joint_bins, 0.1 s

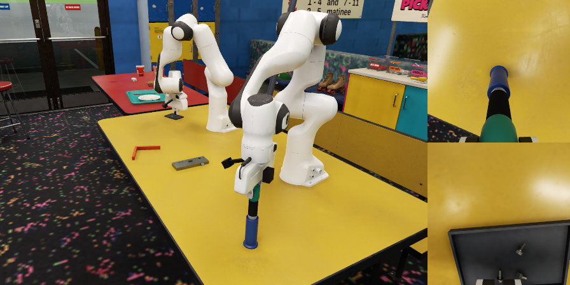R joints -6 24 -44 156 69 17 -131, 208 -675 35, 0 0 -100, 29 -96 0, 7. L joints -42 5 10 133 -1 41 -91, 495 636 201, 0 0 -100, -87 -50 0, 34. Camera 1016 1326 711, -45 -81 -39, -88 48 1

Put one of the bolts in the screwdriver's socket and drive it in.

124 132 133 126 134 128 125 27 128 128 128 128 128 128 128 1
